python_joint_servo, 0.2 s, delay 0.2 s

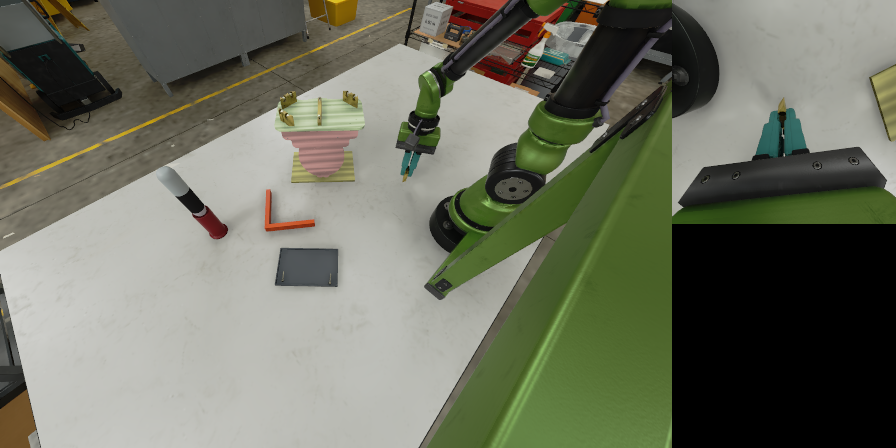R joints -16 2 -27 145 -1 47 31, 209 -14 825, -9 12 -99, 88 47 -2, 9. Camera 28 452 1291, 36 -36 -86, -71 -71 0
arm.servo_j([-0.287, 0.041, -0.466, 2.526, -0.024, 0.812, 0.544])
arm.gripper.move(0.009)

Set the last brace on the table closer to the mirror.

arm.servo_j([-0.563, 0.113, -0.270, 2.435, -0.110, 0.762, 1.346])
arm.gripper.move(0.006)
